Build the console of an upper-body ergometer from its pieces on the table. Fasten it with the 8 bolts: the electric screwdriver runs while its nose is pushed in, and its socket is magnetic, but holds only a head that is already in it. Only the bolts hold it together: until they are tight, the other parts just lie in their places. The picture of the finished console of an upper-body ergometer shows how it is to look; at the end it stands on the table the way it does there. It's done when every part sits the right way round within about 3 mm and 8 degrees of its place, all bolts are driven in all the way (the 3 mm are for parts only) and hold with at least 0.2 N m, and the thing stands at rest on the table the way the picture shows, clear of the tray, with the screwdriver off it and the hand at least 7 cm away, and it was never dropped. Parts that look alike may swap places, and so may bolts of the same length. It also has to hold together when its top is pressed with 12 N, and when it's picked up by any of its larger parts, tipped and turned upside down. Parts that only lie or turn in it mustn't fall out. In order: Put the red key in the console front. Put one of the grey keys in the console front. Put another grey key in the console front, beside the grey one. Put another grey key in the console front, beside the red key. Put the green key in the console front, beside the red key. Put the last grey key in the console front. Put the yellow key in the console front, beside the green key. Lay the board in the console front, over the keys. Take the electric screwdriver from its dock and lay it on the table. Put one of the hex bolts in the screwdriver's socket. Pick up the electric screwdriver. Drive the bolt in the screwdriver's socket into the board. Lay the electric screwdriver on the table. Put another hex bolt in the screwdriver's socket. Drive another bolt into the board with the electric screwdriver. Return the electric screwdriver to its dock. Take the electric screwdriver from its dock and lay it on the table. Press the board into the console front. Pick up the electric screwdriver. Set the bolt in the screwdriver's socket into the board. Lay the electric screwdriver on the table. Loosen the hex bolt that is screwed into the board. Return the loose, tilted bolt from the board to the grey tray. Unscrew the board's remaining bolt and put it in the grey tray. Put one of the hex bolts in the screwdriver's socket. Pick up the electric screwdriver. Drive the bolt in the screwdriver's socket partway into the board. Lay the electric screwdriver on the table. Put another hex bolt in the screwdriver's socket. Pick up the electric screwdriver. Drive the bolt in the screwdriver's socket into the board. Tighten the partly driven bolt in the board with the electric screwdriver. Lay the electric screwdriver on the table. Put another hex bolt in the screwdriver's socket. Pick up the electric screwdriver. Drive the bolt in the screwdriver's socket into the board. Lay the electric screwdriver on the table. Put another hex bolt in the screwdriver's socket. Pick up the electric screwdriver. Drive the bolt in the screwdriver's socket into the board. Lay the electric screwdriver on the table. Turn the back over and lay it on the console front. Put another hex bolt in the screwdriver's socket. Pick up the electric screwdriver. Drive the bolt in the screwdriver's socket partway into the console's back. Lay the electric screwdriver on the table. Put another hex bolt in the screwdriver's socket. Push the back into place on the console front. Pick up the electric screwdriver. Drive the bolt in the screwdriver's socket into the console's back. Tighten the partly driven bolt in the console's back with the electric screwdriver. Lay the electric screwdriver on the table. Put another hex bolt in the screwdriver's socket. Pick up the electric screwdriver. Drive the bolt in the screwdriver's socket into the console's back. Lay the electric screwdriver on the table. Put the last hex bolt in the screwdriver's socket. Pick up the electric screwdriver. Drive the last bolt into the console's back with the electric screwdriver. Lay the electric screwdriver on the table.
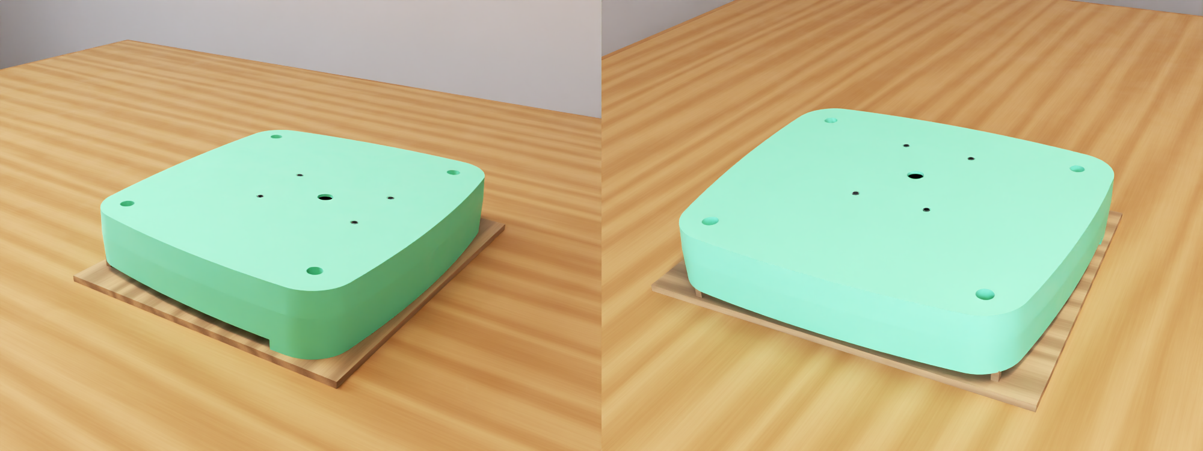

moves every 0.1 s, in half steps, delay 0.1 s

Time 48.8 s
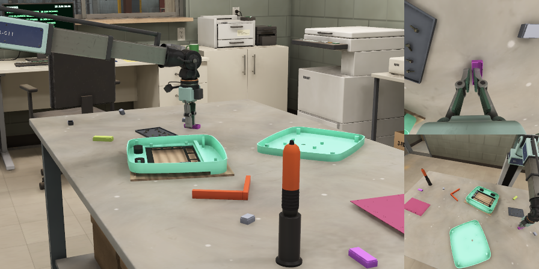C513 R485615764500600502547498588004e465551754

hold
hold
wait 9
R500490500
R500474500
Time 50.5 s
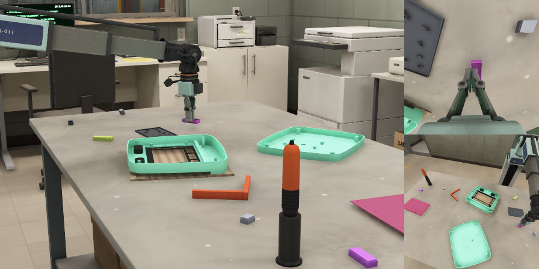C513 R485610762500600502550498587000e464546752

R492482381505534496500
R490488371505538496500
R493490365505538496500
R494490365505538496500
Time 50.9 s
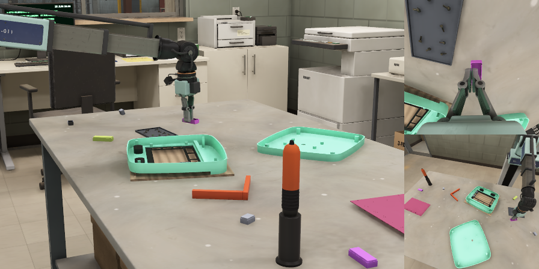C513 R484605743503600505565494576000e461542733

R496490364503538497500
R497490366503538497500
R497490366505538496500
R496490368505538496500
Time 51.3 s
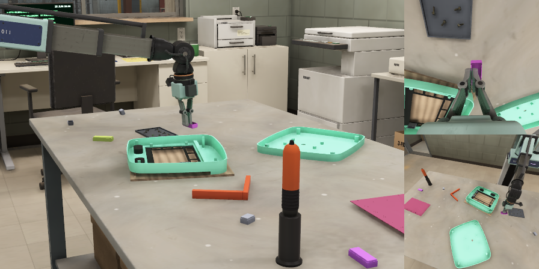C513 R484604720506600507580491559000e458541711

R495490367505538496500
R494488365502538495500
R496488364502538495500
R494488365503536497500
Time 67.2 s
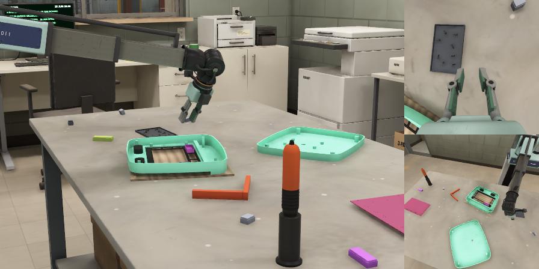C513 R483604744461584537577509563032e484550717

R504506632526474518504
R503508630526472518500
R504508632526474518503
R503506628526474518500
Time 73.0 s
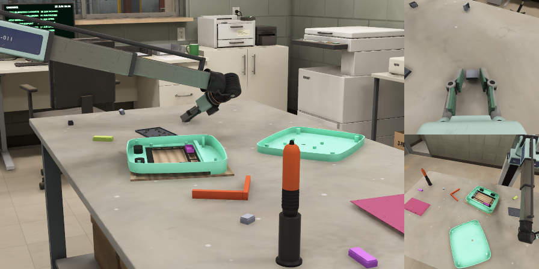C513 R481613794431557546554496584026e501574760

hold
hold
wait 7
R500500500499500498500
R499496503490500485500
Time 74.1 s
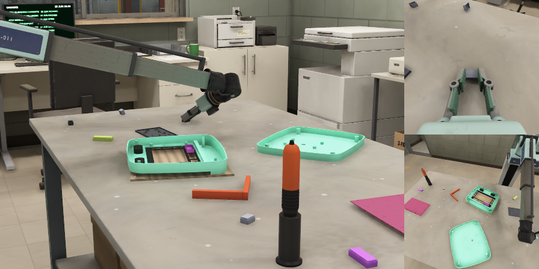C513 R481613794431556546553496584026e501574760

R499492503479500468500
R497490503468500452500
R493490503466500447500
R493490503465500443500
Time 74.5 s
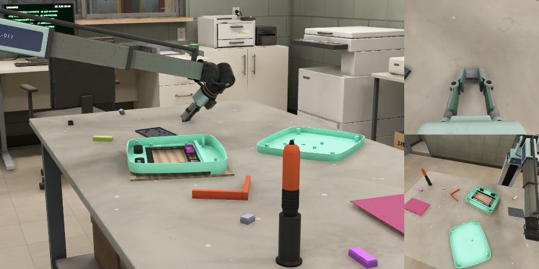C513 R481613795444574538553497585026e495566763

R493490505466498445500
R493492505464500445500
R493494505464500445500
R491498506463500444500
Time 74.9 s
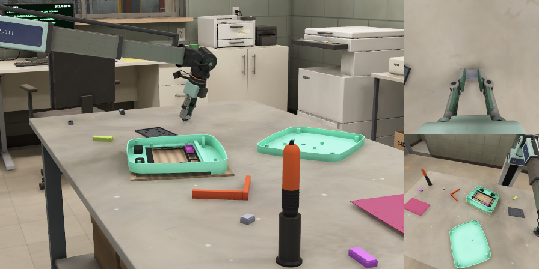C513 R480612795472594520552498585026e479553772

R491498506465500443500
R491500506465500443500
R491502506466500445500
R492504507464498445500
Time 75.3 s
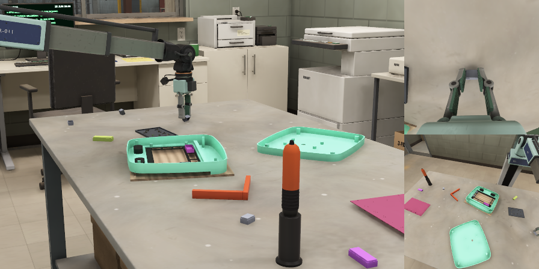C513 R479613795505600499552499586026e460549782

R494506507464498445500
R494510507466500445500
R493512505466500445500
R495508504475500458500
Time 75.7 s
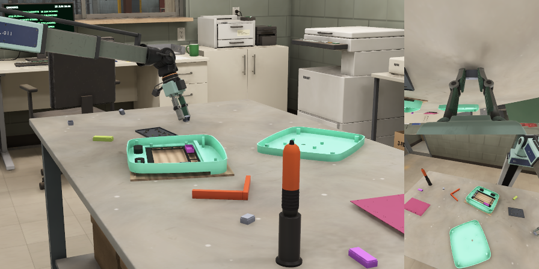C513 R479614795536591478551500586026e443554793

hold
R498502501494500491500
hold
hold
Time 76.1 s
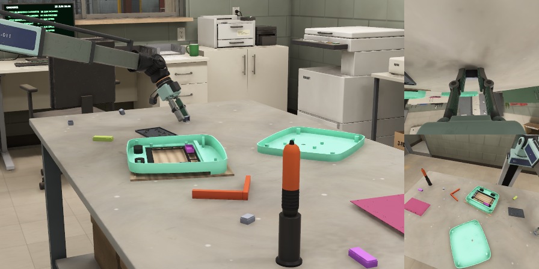C513 R479615795549582471551500586026e434560798

hold
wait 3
R500500500500500500514
R500500500500500500513
hold
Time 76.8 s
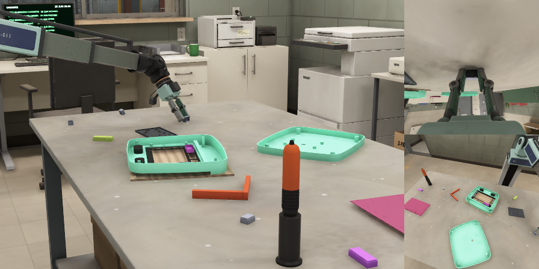C513 R479615795549582471551500586026e434561798

hold
R502498499502500506500
R507496497512500521500
R510490494523500538500
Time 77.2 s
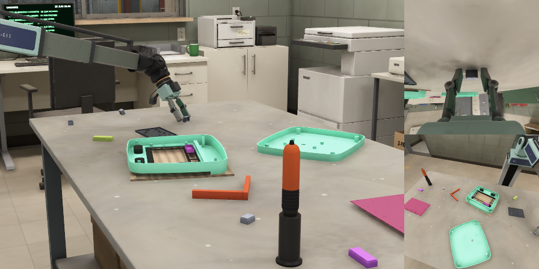C513 R479615795548583471551501586039e434560798

R512488493532500550500
R510488492536500555500
R508490493536500555500
R509492494536500555500
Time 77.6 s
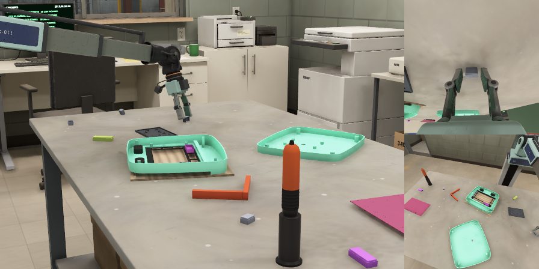C513 R480614795525596485551500586039e447552790

R509496494536500555500
R509498496535500557500
R509500494535500557500
R509502494535500557500
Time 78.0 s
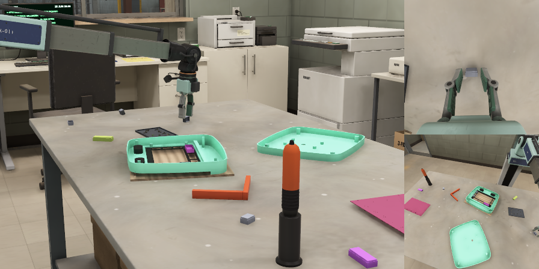C513 R480612795493600506551498586039e465549780

R509506494537500556500
R509508494536500555500
R507510495536502555500
R505512496534502555500
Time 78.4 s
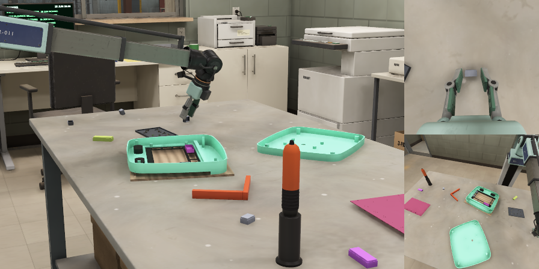C513 R481612794461588526552497585039e484555769

R505514496535500557500
R504514494533500552500
R502510495523500536500
R501504497
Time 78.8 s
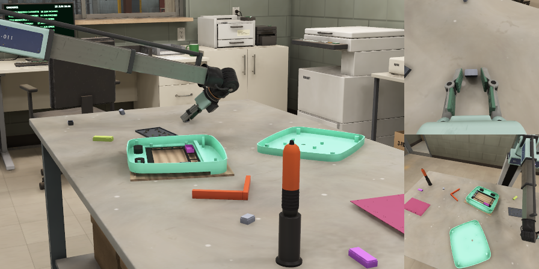C513 R482613794434561544553497585039e499569761

R500500500
hold
hold
hold
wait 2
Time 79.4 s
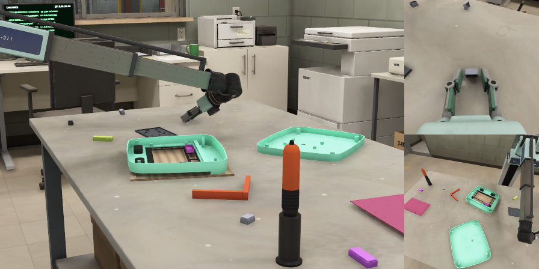C513 R482613793431557545553497585039e502574759

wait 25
R500500500500500500461
hold
hold
hold
hold
hold
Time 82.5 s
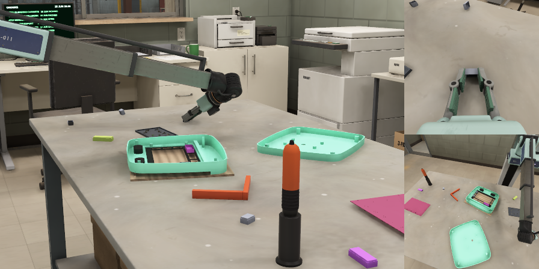C513 R482613793431557545553497584026e502574759

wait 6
R500500500499500496500
R498496501488500481500
R497492503477500464500
R495490504468500452500
R495490504466500447500
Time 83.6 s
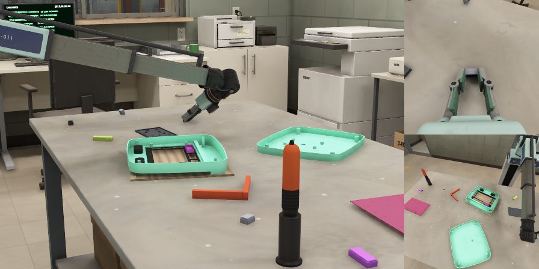C513 R482613794435562543553497585026e498569761

R495490504466500445500
R493492505465498443500
R493492505463498444500
R494494507463500444500
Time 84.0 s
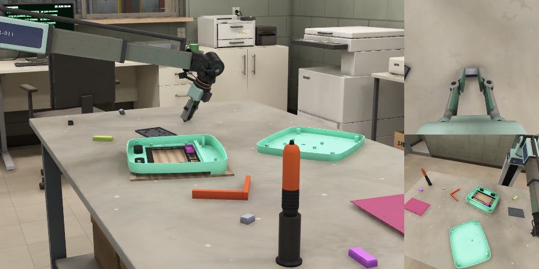C513 R481613794462589526552497585026e483555769

R494496507466500445500
R494498507466500445500
R492500507466500445500
R492502507466500445500
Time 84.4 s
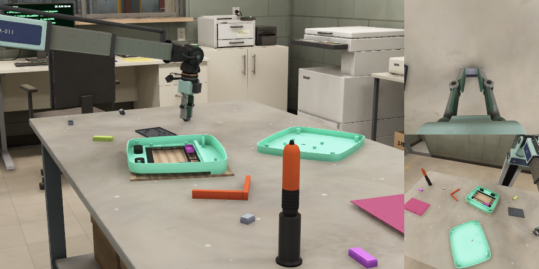C513 R481613795493600506552498586026e465550780

R490504506465500443500
R491506506463498444500
R491510506463498444500
R491512506467500448500
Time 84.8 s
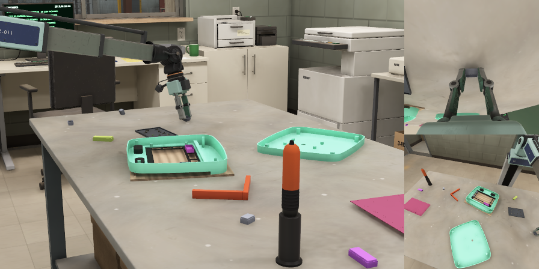C513 R480614795522597488551499586026e447553791

R493508505477500464500
R497504503488500481500
hold
R500500500
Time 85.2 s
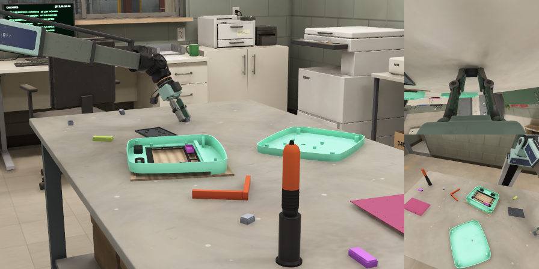C513 R480615795548583471551500586026e435560798

hold
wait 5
R500500500500500500514
R500500500500500500513
hold
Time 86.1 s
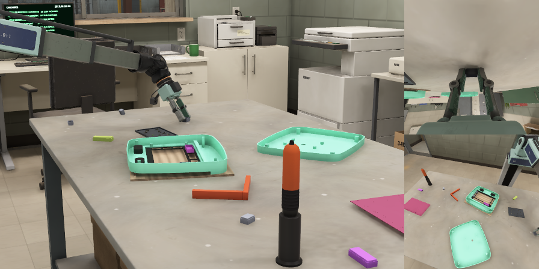C513 R480615795548583471551500586026e435560798

hold
R500498500
R500482500
R499468498500504500500
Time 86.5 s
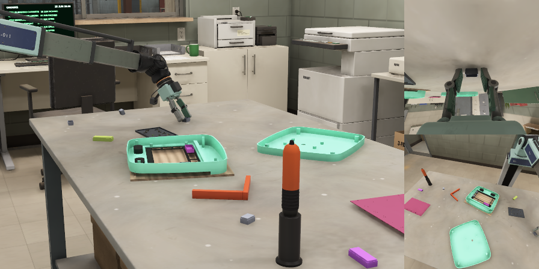C513 R480615795548583471551500586039e435560798

R496464495502518499500
R494470490504534499503
R492482484504550500500
R492490480505562502497
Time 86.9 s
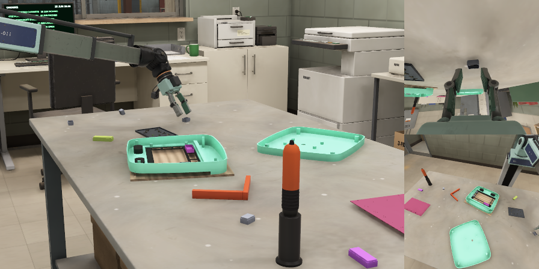C513 R479610794546583467559499581040e436556799

R493496477505568502500
R493496477507572502500
R489498478506572500500
R489498478506572500500
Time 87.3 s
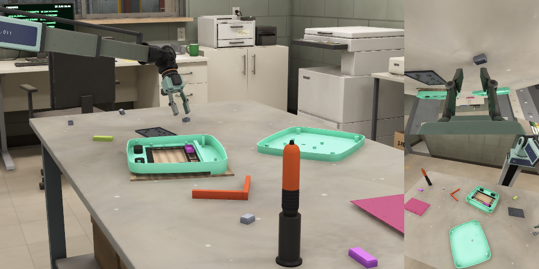C513 R477609790527585454588498548037e443554802

R489498478505570502500
R490498480505570502500
R488496481507570502500
R490496480507572502503
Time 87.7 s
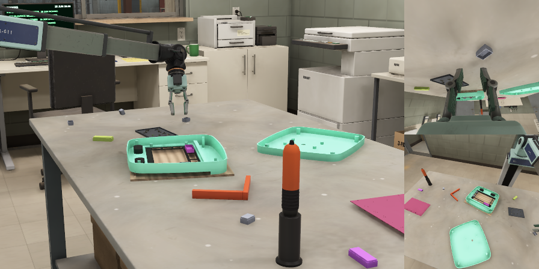C513 R474608787506586450600498508037e453552802

R490496480507572502500
R490498480505570502497
R492506484504560500500
R492514486504548500500
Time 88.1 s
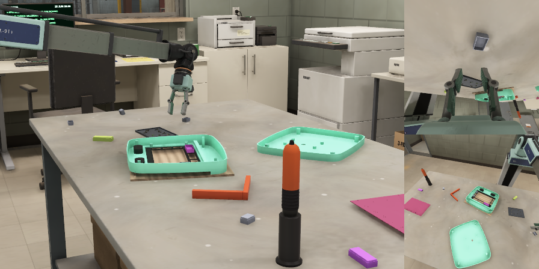C513 R473608785484588455594499466038e463551797

R496526491503530501500
R498532494503516501500
R499526498
R499516498500502500500
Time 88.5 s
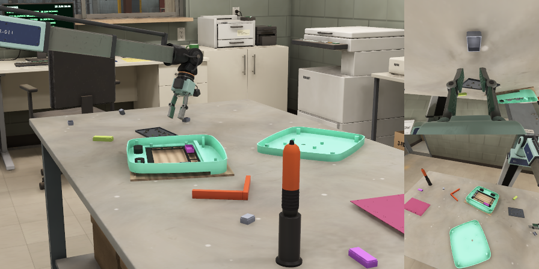C513 R472612783476589460586500449034e468554792

hold
hold
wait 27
R503498503503500497500
R509496512512500491500
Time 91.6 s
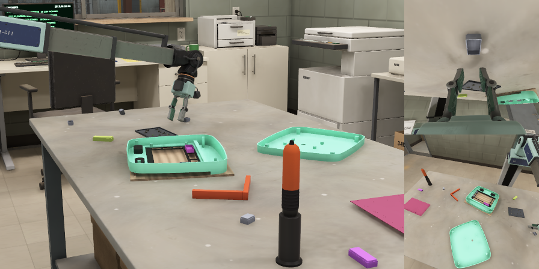C513 R472613783476589460586500449034e468556792

R517494521524500484500
R524494534538500477500
R531492541547500471500
R534490543550502468500
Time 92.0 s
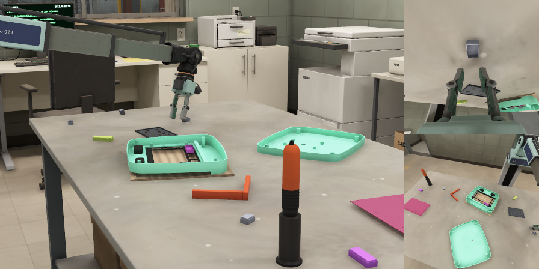C513 R474612787483594471586500449034e466552789

R532490537543502472500
R521500526531500479500
R513512516519500488500
R505522507
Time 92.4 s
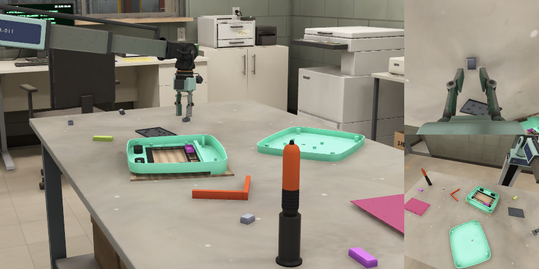C513 R480611794499600496585499448034e462548782

R501522502
R500514500
R500506500500500500482
R500502500
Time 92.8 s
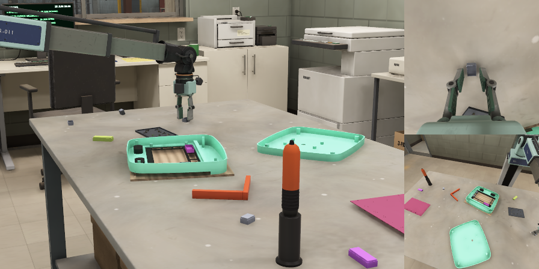C513 R481614795501600500585499448034e461551781

hold
hold
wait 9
R500496500
R500482500
